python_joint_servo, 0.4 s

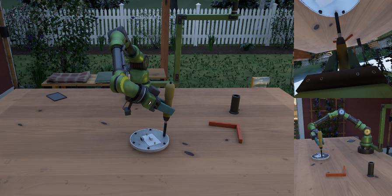R joints 22 52 28 71 1 100 -143, 475 121 151, -26 80 -54, -96 -26 8, 33. Camera 1311 31 539, -92 1 -38, 1 100 0
arm.servo_j([0.381, 0.905, 0.494, 1.241, 0.024, 1.740, -2.497])
arm.gripper.move(0.033)

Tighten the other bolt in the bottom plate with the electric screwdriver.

arm.servo_j([0.381, 0.913, 0.493, 1.243, 0.026, 1.732, -2.500])
arm.gripper.move(0.000)
